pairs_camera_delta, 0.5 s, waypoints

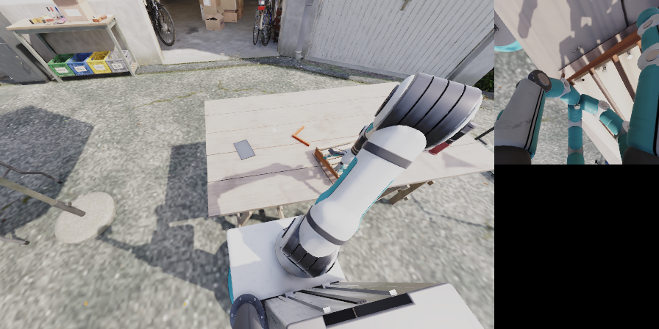R 480 31 837, 0 58 82, 94 -27 19, 0, tips 0 -7 132, 97 -31 141, 6 6 133, -6 5 132, -98 -31 141. Base. Head -11 55. Camera 1573, 0 -58 -82

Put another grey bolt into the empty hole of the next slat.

position x=+9 y=+6 z=+2 rotation rx=+0.0 ry=+1.7 rz=+2.1 grip=+1 thumb thumb_x=+0 thumb_y=+1 thumb_z=-2 index index_x=+0 index_y=+0 index_z=+0 middle middle_x=-2 middle_y=-2 middle_z=-2 ring ring_x=+1 ring_y=-1 ring_z=+0 little little_x=+0 little_y=+0 little_z=+0 | base forward=+0 left=+0 turn_left=+0.0
